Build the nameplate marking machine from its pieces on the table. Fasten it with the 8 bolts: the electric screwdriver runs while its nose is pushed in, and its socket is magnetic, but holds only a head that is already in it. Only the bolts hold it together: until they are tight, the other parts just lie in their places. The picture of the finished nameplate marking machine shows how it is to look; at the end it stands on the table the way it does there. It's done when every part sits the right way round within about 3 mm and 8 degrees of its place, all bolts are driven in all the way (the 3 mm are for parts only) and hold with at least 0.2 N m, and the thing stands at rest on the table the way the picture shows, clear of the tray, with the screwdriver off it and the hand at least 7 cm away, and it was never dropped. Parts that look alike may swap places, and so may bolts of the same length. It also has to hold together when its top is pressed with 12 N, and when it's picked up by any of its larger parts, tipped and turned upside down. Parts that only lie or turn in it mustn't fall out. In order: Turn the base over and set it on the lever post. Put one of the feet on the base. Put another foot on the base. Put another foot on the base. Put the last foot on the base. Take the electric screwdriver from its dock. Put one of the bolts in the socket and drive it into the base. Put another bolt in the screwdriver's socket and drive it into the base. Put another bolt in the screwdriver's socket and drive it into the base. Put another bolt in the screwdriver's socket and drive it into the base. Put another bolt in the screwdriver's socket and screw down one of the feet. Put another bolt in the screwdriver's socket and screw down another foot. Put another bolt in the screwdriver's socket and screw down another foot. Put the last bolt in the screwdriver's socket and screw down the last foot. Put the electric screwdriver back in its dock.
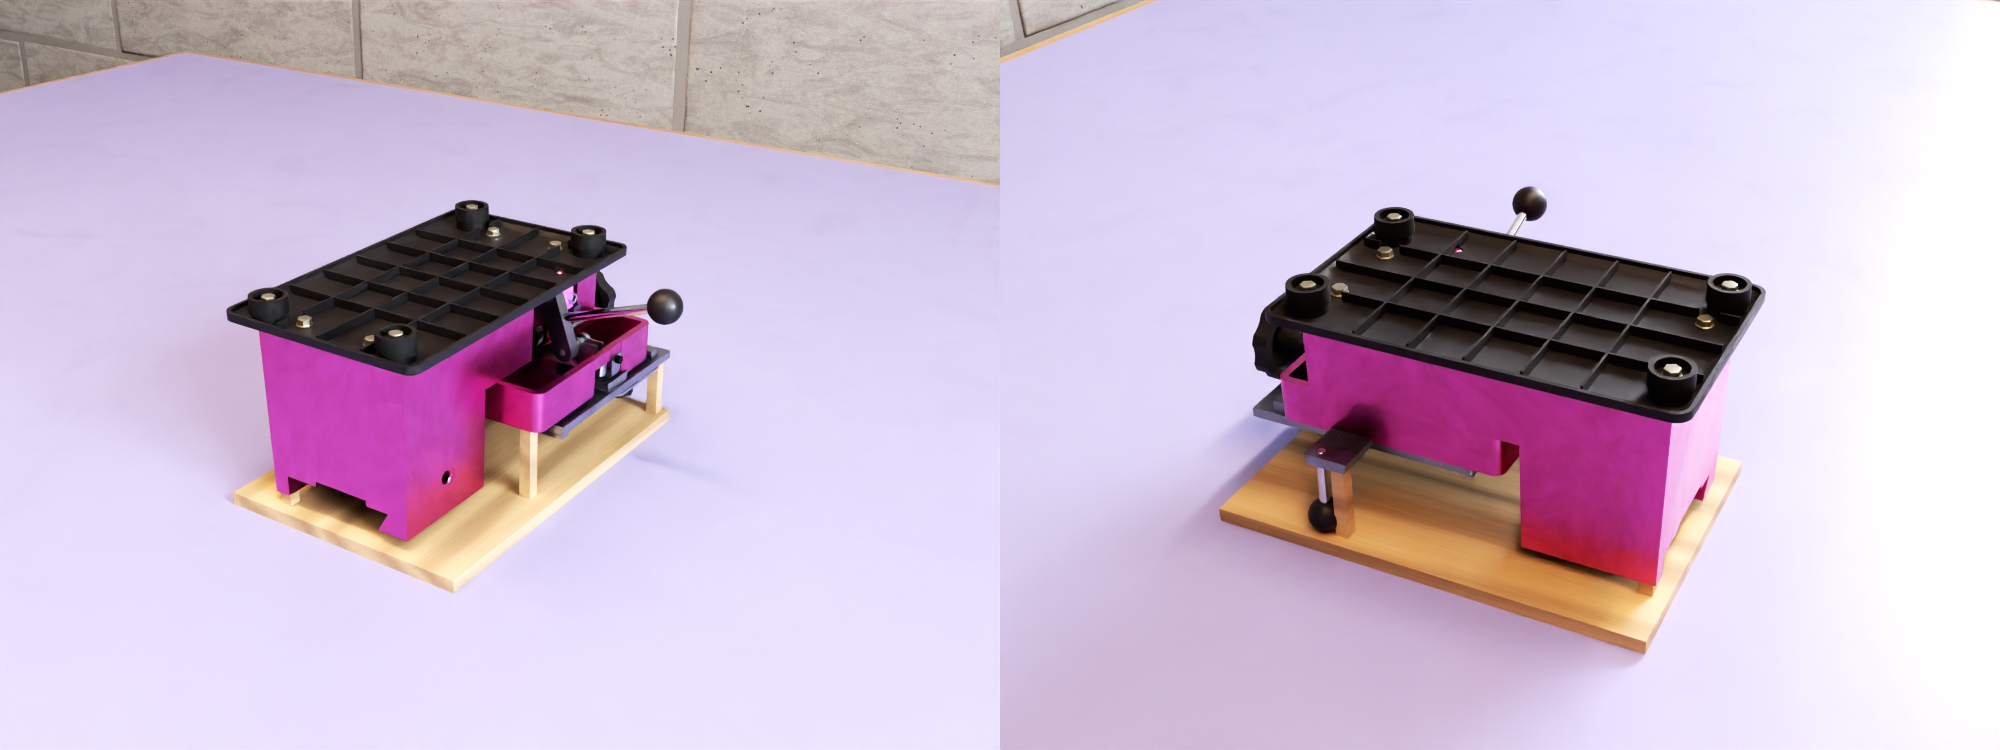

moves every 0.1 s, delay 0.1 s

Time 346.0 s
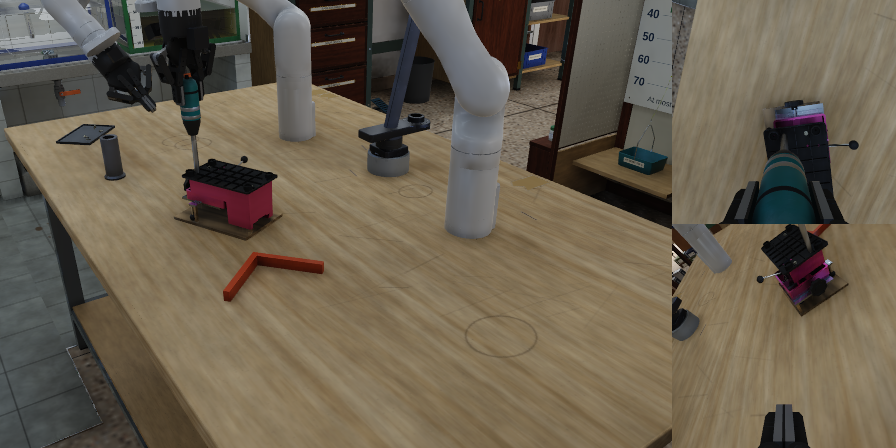C527 R391605608565568465426544449000e394503666 L428584545500600499561501579037e505488539

R492498509509509497514
R487504514513514497510
R485507517517518497500
R481509520521521496500
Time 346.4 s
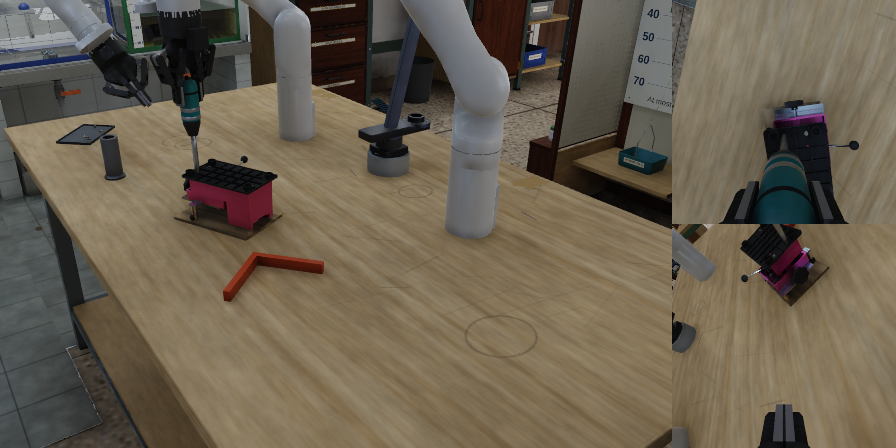C527 R386606613561572466421555473013e396501665 L428584545500600499561501579037e505488539

R479510523523524496500 L500505500
R478511524523526496500
R478510524522527496500
R478510524521527497500
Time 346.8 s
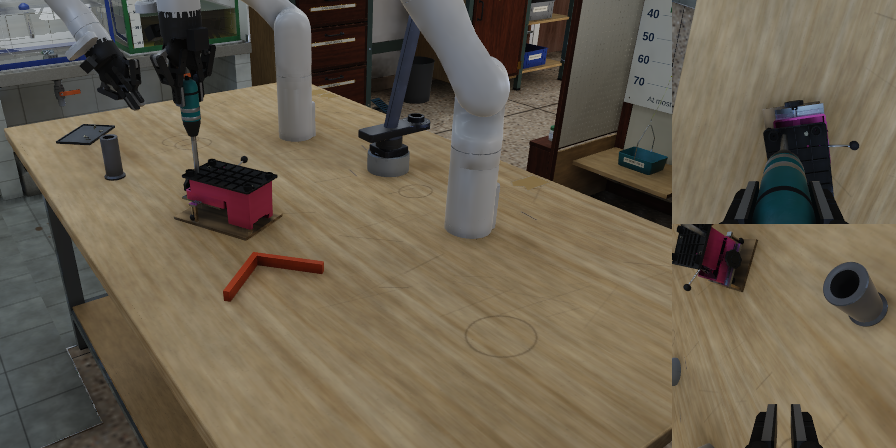C527 R376611623554578470424561523010e396501661 L428584545500600499561501579037e505488539

R479510524520527497500 L500505500
R479510524520528498500
R479511524519529498500
R479510523518529498500 L499505500
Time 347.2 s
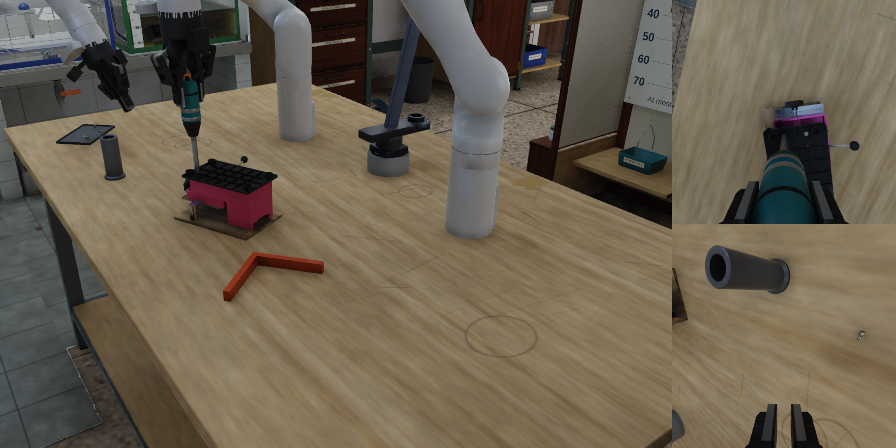C527 R366616634546585473446551567010e396501659 L428584545500600499561501579037e505487539

R479510524517529498500
R479510522516528499500e498503488 L500506500
R479510522516529499500
R479510522515530500500
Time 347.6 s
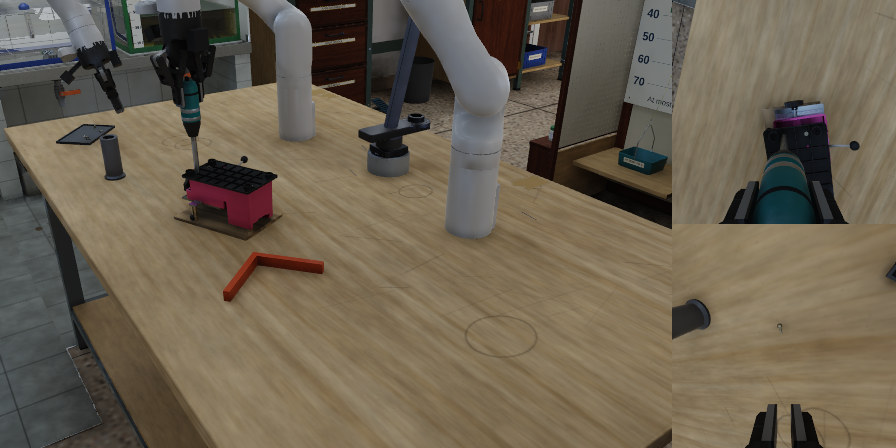C527 R357621645537590476483532593010e395503655 L428584545500600499561501579037e505488539

R479510523514530500500
R480509523513531500500
R479510524512532501500
R478510525512532501500
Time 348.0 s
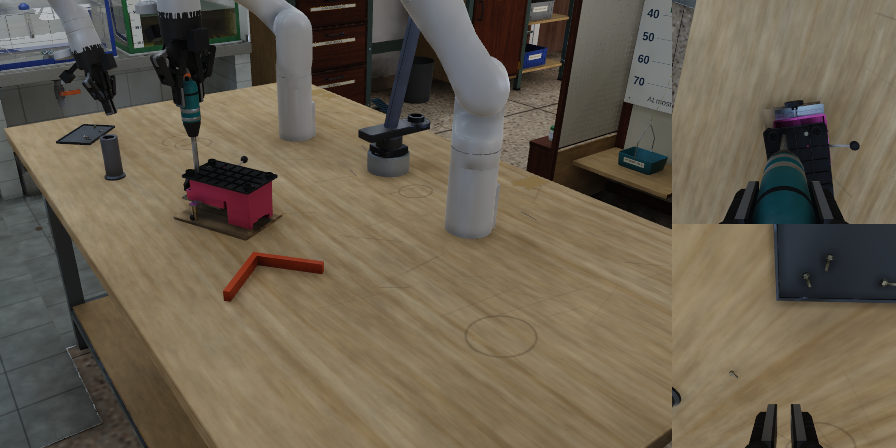C527 R348625656527594479529513595010e393505653 L428584545500600499561501579037e505488539

R478510524511532501500
R479510522510532502500
R479509523509532502500 L500506500
R480510522508532502500
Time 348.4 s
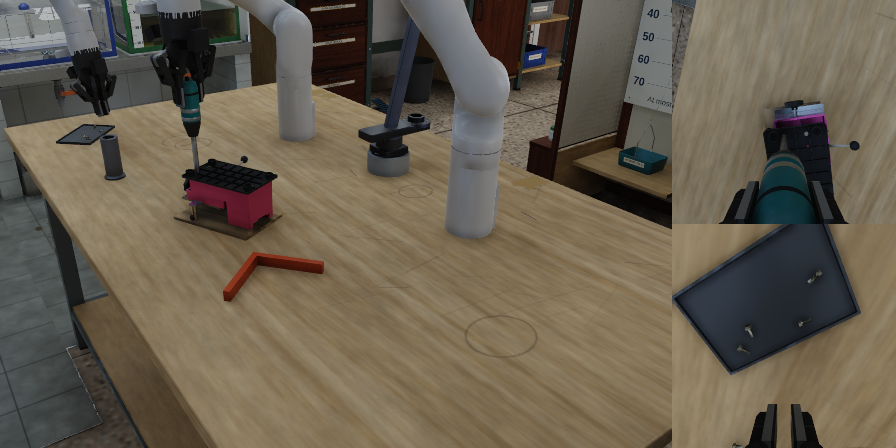C527 R340629667517597483570500572010e390509651 L428584545500600499561501579037e505487539

R480509523507532503500e492513490
R481509522506531503500 L500507500
R481508520505529503500
R484507518504524503500
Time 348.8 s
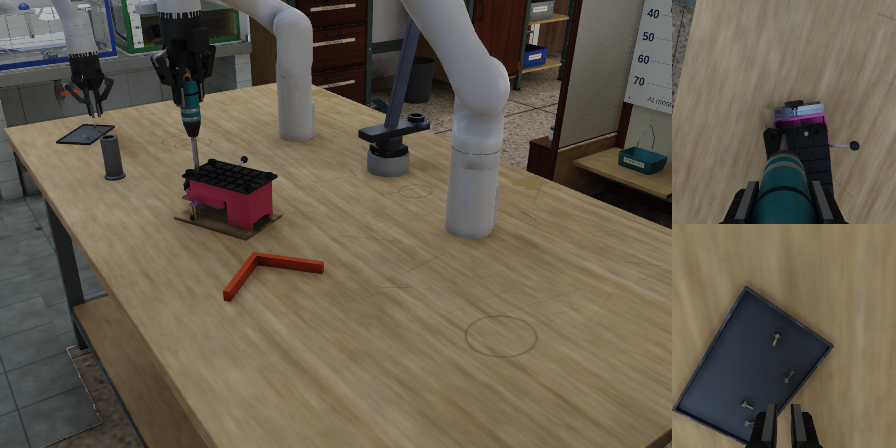C527 R332632677506599487594498533010e387515648 L428584545500600499561501579037e505487539

R488507514503519503500
R492509509502513502500
R495512505501508501500
R498512502501504501500
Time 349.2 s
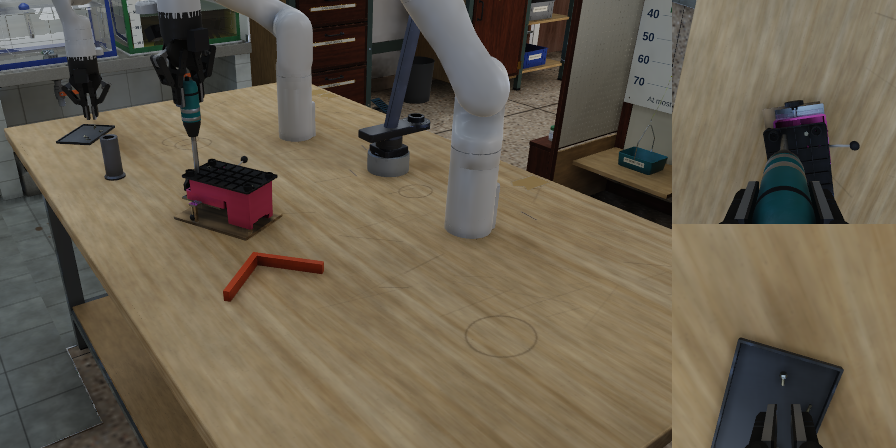C527 R329636681502599490599500512010e384518648 L428584545500600499561501579037e505487539

R499510501
R501507499500500500500
R501503500
hold
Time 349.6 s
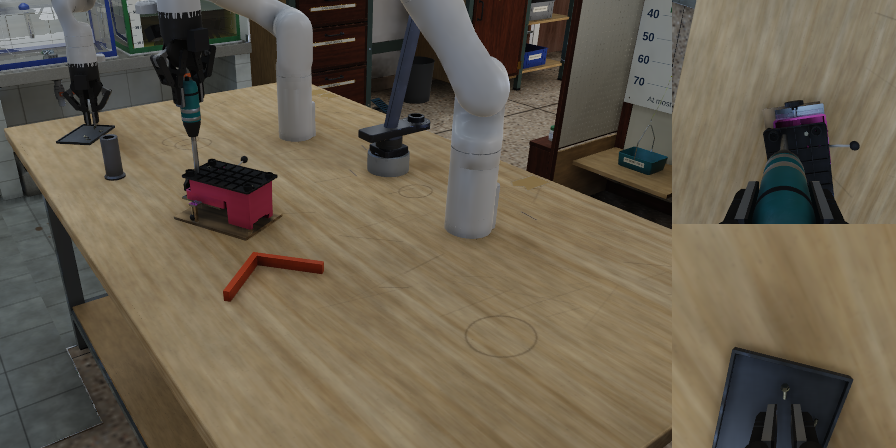C527 R329639681501599490599500511010e384519648 L428584545500600499561501579037e505487539

hold
hold
hold
hold
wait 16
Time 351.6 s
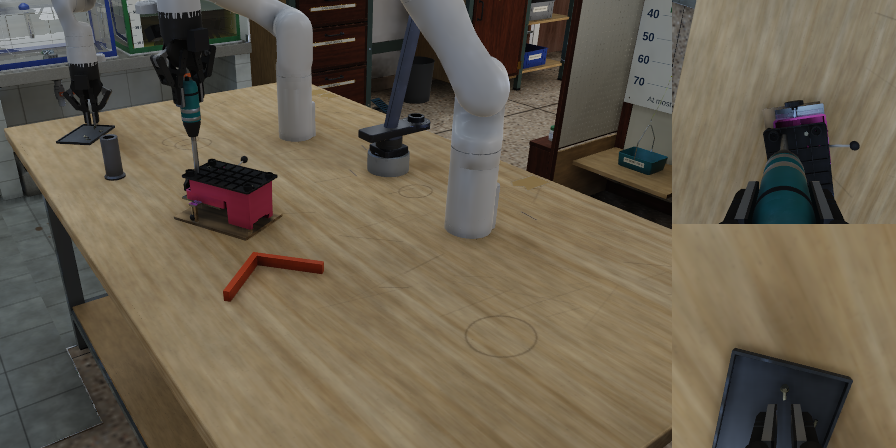C527 R329639681501599490599500511010e384519648 L428584545500600499561501579037e505487539

hold
hold
hold
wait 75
R500502500500501500500 L500505500
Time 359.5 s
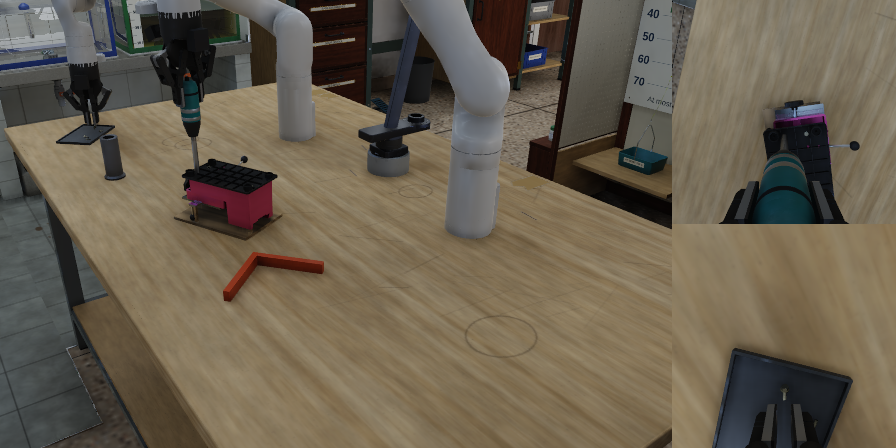C527 R329639681501599490599500511010e384519648 L428584545500600499561501579037e505487539

R499503500 L500501500
R500506501500502500500 L500493500
R499507501 L500485500
R500507501500502500500 L500479500
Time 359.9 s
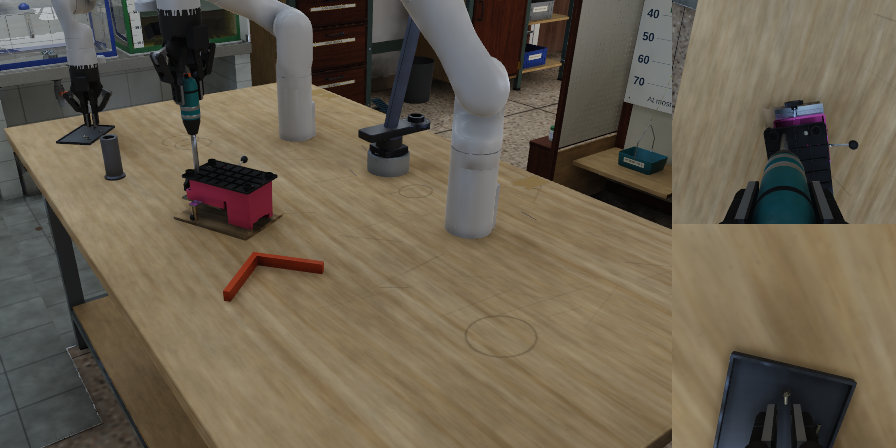C527 R329641682501600490600500509010e383520648 L428582545500600499561501579037e506487539

R500505500 L500473499
L500483499
L500489499
L500494500
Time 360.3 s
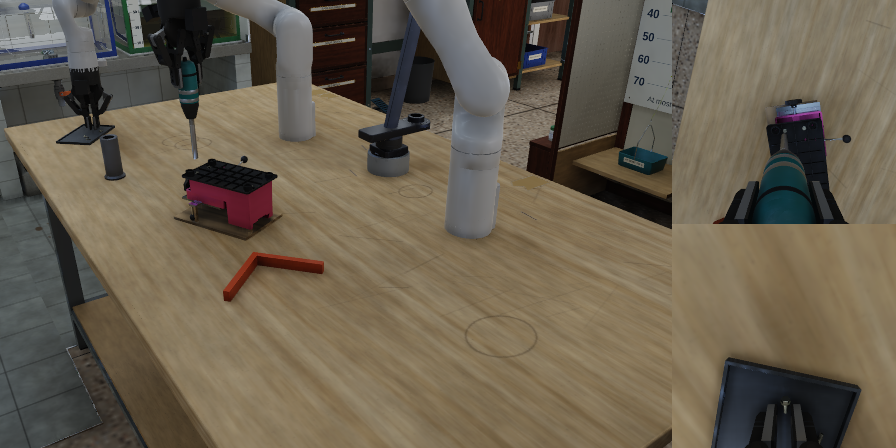C527 R329643682500599490600500508010e383521648 L428574544499600499561501579037e507486538

hold
hold
R500500500500500500495
R500500500500500500495
R500500500500500500495
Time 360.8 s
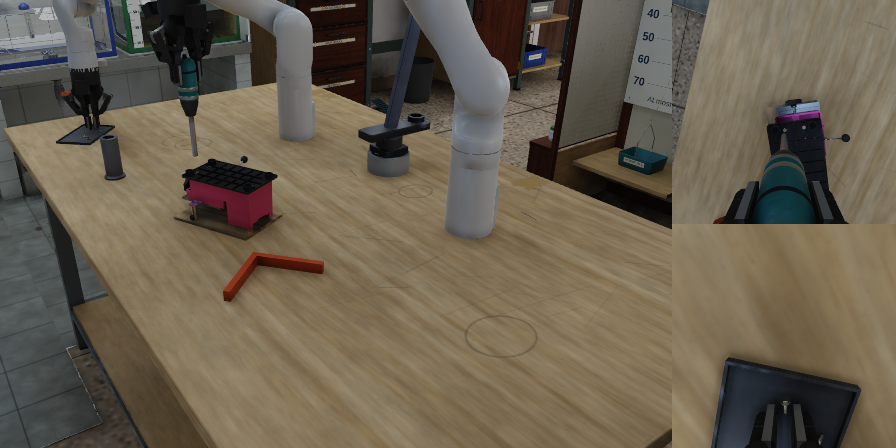C527 R329643682500599490600500508002e383521648 L428574544499600499561501579037e507486538

hold
hold
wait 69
R500498500 L500499502
R500494500 L500498506
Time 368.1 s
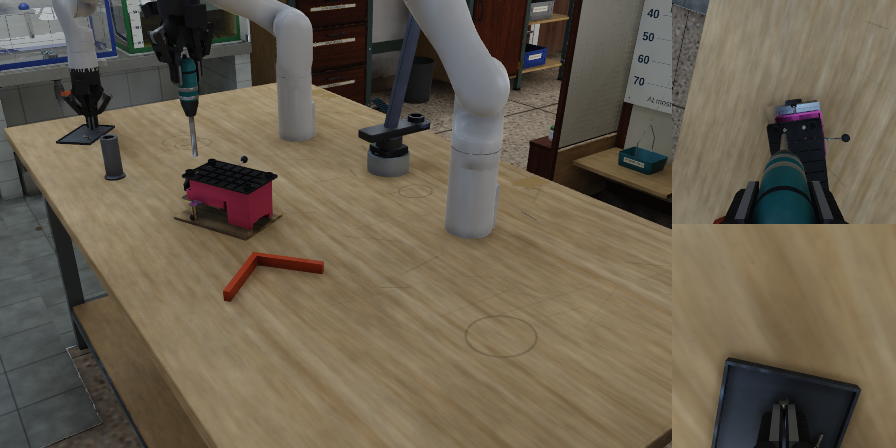C527 R329643682500600490600500508002e383521648 L428574544499600499561501579037e507486538

R500488499500499500500 L500497513500499500500
R501482498500498500500 L500495521
R504482495499495499500 L500494529500499500500
R508487492498490498500 L500492538500498500500
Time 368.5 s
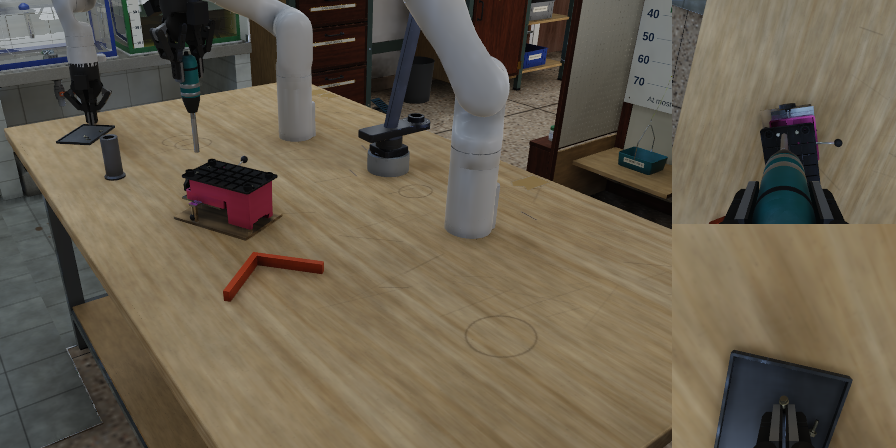C527 R329637681500599490600501510002e385517648 L428573551499600499560501580037e507487542

R514494487497484497500 L501492545500497500500
R519496482496478497500e505494498 L501492547500497500500
R523497478494474496500e506490505 L501492542
R526498474493470495500e507487513 L500494533500499500500
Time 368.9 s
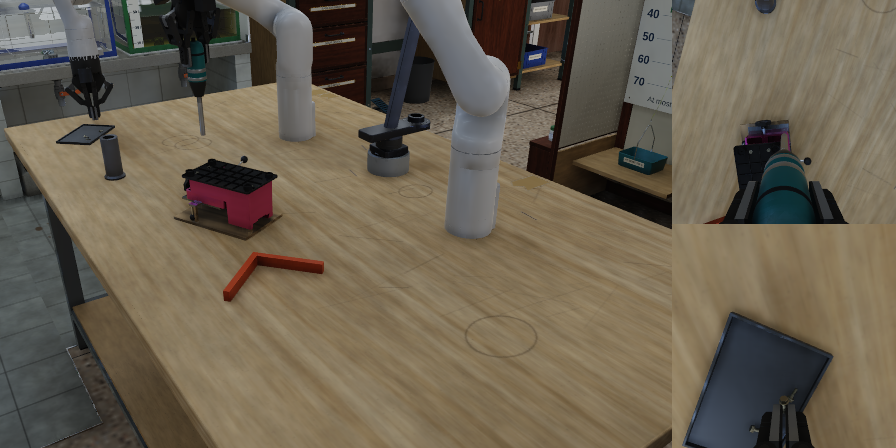C527 R335634675508599486593498536002e387513649 L429570570499600499557501582037e505490550

R527495475491468496500 L500496525500499500500
R528495472490468497500 L500499517
R528496472489468497500 L500501511501499500500
R527496472488469497500 L500503505
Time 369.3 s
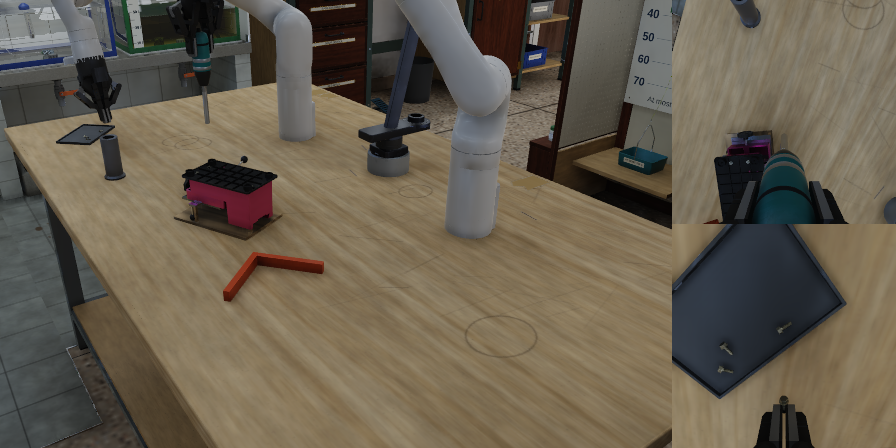C527 R346633663521596480567501574002e390509653 L429569579500600499556501583037e504492554

R528496474487469498500 L500503502
R527495474486470499500 L501502500
R527495473485470499500
R527496473484471499500
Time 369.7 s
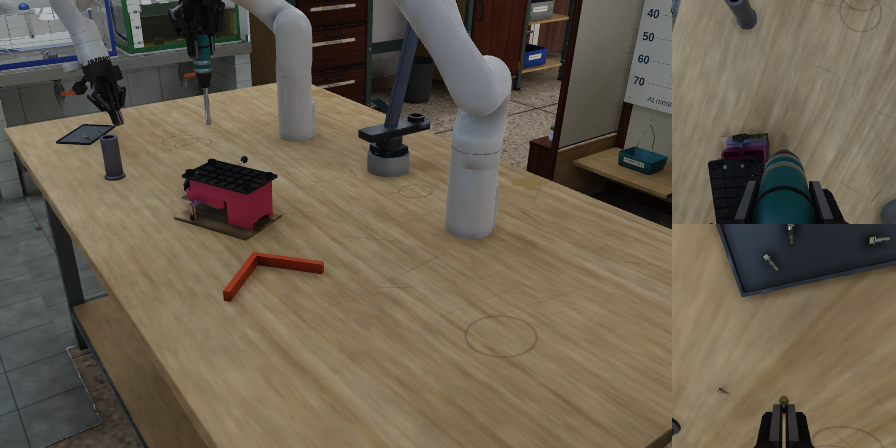C527 R357631650534591474527517595002e392507656 L429570580500600499556501583037e504492554

R527496473483471500500
R527495473482472500500
R528494473481473501500e499501506
R528495473480473501500
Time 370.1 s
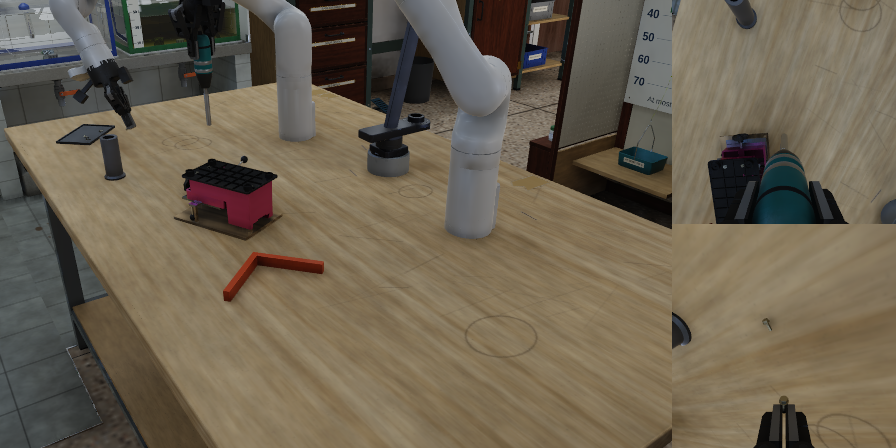C527 R368629638546583469486541590002e392506659 L429570580500600499556501583037e504491554

R528496473479474502500
R527496473478475502500
R527496474478475503500
R527495473477476503500
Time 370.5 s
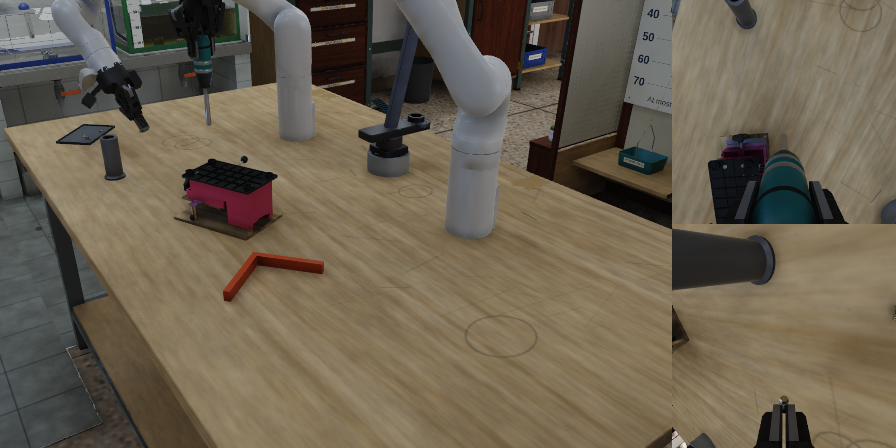C527 R381627625556574464454564561002e390507662 L429570580500600499556501583037e504491554

R527495473476477503500
R527495474475478504500
R527495474474479504500
R527495474474480504500
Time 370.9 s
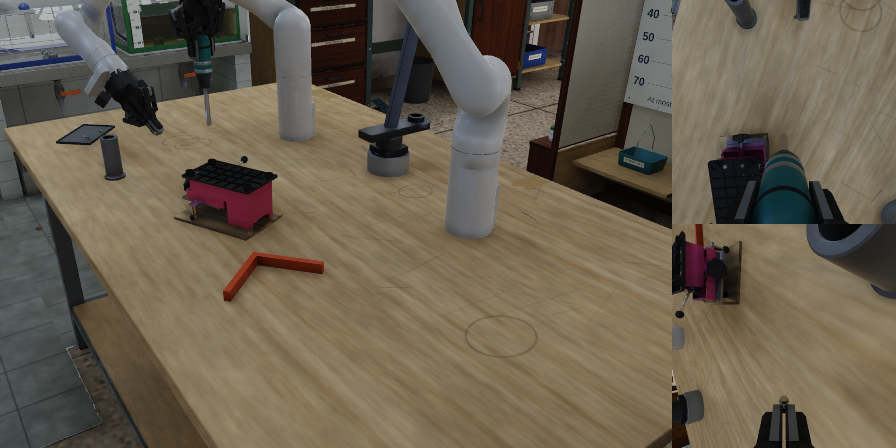C527 R393624613565565460435575516002e387511666 L429570580500600499556501583037e504491554

R527495473473481505500
R527495473472481505500
R527495474472482506500
R527495473472484506500
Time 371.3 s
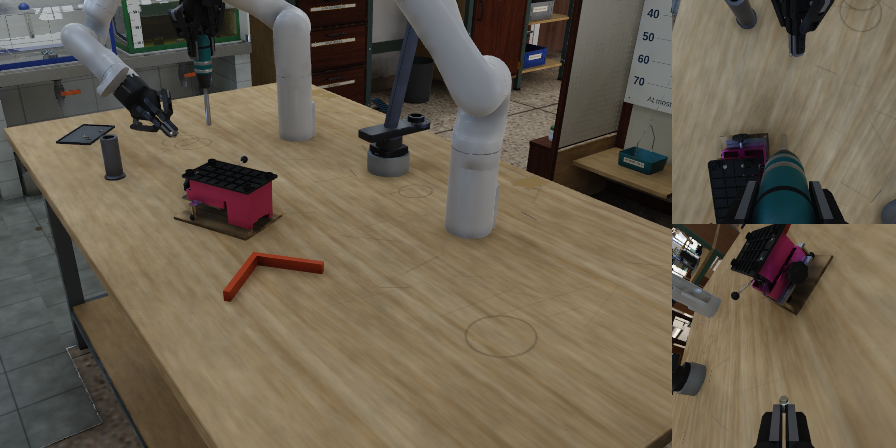C527 R405621601573553456432566467002e383517670 L429570580500600499556501583037e504491554

R528495473471485506500e488520506
R527495474470486506500
R526495474470487506500
R525495475472489506500
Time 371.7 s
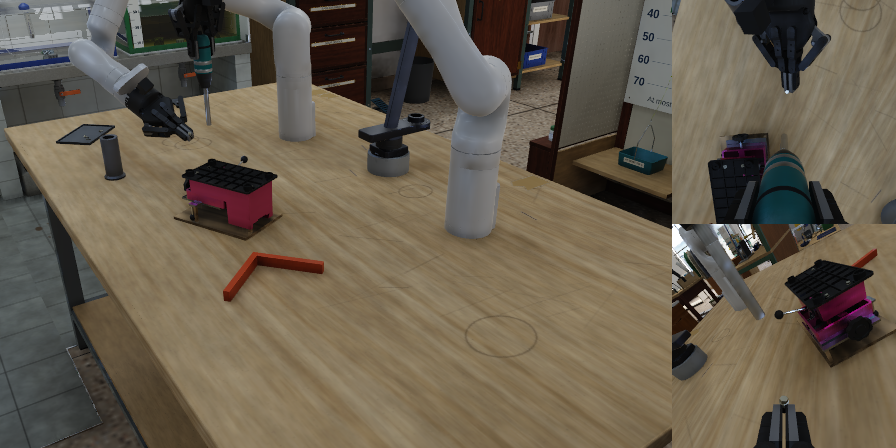C527 R417618590579540453439536429002e377527673 L429570580500600499556501583037e504491554

R521496479476491505500
R517496484480493504500
R512498489486496503500
R507499493492498502500
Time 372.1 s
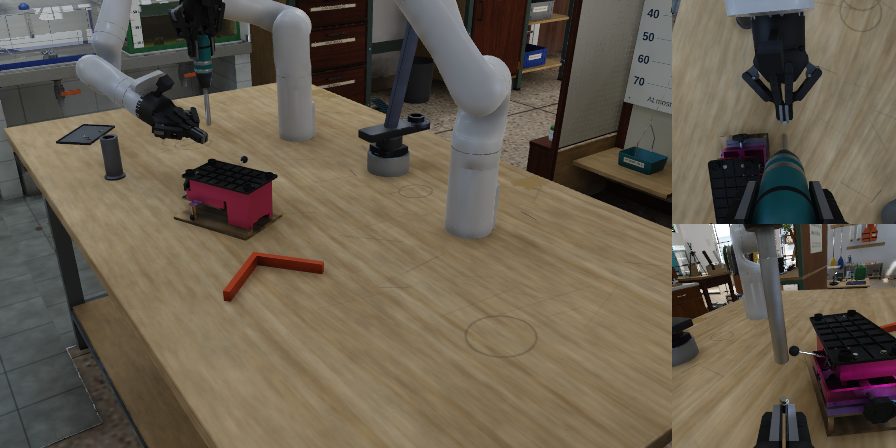C527 R426616582582530452448505415002e373537674 L429570580500600499556501583037e504491554

R502500496496500501500
hold
hold
hold
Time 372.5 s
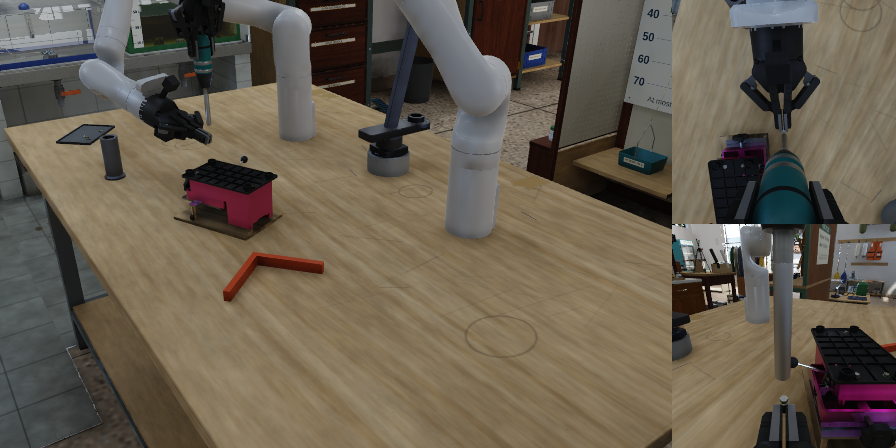C527 R427616581582529451449500414002e373538675 L429570580500600499556501583037e504491554

hold
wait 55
L499501500
L499504500
L499508500
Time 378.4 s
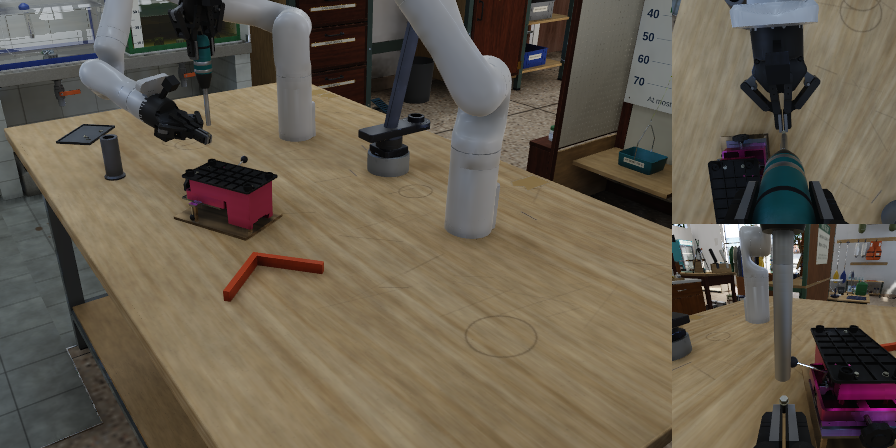C527 R427616581582529450448500414002e373538675 L429571580500600499556501583037e503492554

L499509500
R500499500 L499507500
L499504500
L500502500
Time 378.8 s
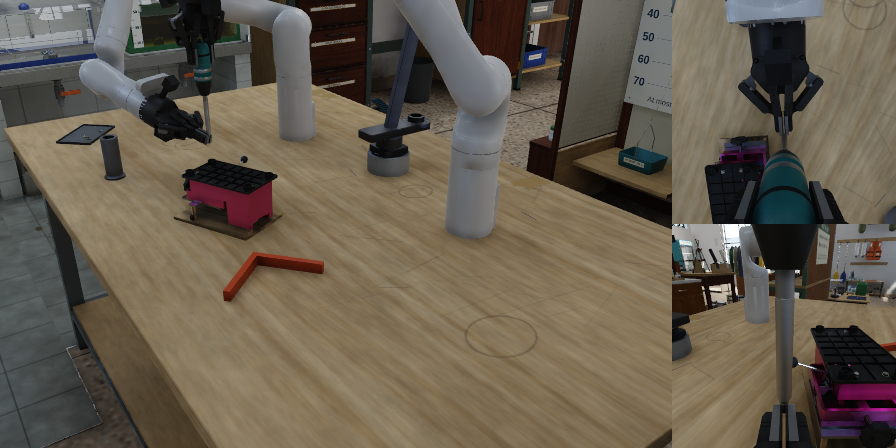C527 R427615581582529450448500414002e373538675 L428574580500600499556501583037e503492554

hold
L500501500
L500500500
L500501500
L500501500
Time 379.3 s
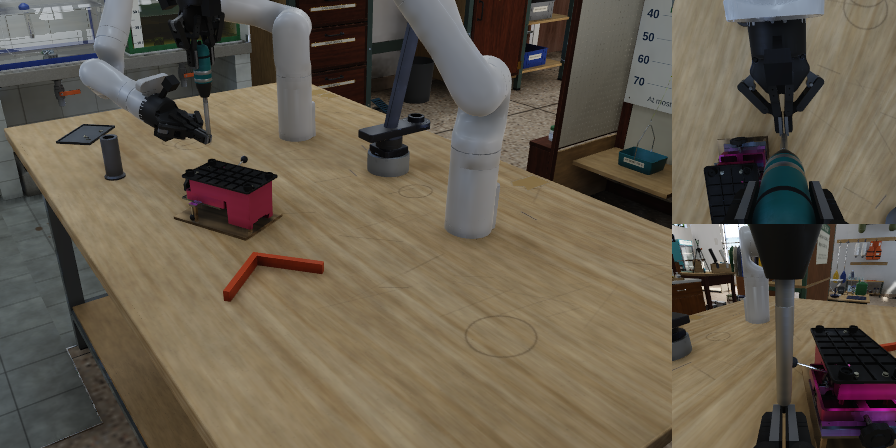C527 R427616581582529450448500414002e373538675 L429575580500600499556501583037e503492554

hold
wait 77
R500500500500500500504
hold
hold
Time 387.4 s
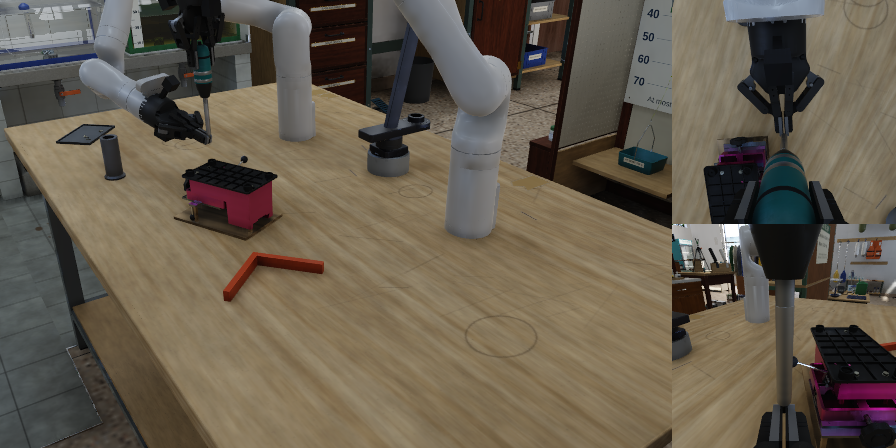C527 R427616581582529451448500414004e373538675 L429575580500600499556501583037e503492554

R497499502 L500499500
R494498504 L500495500500500501500
R488496507501500500500 L501493498
R485495509503500499500 L503491496
